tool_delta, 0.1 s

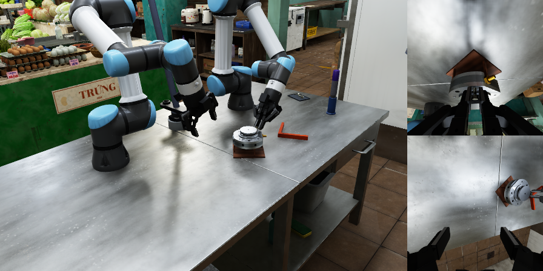R -16 442 1001, 24 94 25, 67 -34 66, 85. L 216 569 1282, -43 79 -43, 66 -4 -75, 13. Camera 673, -2 43 90, 100 4 0

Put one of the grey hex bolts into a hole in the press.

R500500500 L500500500500500500514
